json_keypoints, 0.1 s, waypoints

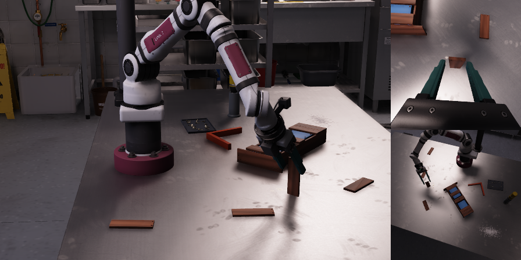R 369 -250 80, 44 43 -79, 70 -72 0, 46. Camera 49 -1636 621, 6 95 -30, 100 -6 -1
{"arm": {"points": [316.7, -302.1, 174.6, 346.2, -226.5, 80.2, 392.6, -274.0, 80.0]}}

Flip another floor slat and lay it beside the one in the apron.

{"arm": {"points": [304.6, -313.9, 160.0, 344.9, -228.5, 78.8, 391.3, -276.1, 79.0]}}
